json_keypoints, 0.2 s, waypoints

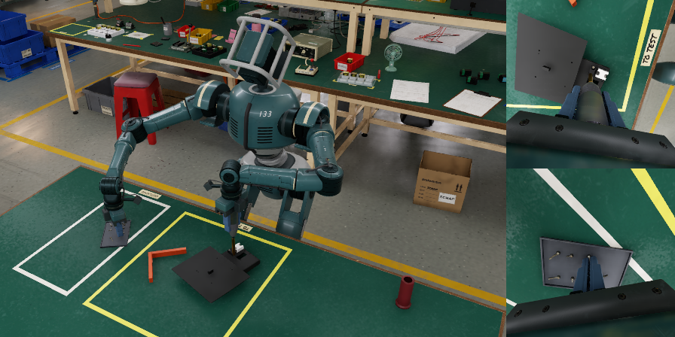R 529 -331 15, 0 1 -100, 54 84 0, 2. L 441 109 158, -1 -1 -100, -98 17 0, 37. Base. Camera 1549 816 1202, -74 -42 -53, -49 87 -1
{"right": {"points": [528.8, -331.5, 135.1, 522.9, -340.0, 15.0, 534.7, -321.8, 15.1]}, "left": {"points": [441.3, 109.6, 278.2, 412.5, 113.7, 158.3, 468.9, 103.7, 158.1]}, "base": [0.0, 0.0, 0.000]}

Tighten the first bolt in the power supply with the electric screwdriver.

{"right": {"points": [528.8, -331.5, 135.1, 523.2, -339.3, 15.0, 534.2, -322.4, 15.1]}, "left": {"points": [441.2, 109.3, 286.2, 430.8, 110.4, 166.2, 450.5, 106.9, 166.1]}, "base": [0.0, 0.2, 0.000]}
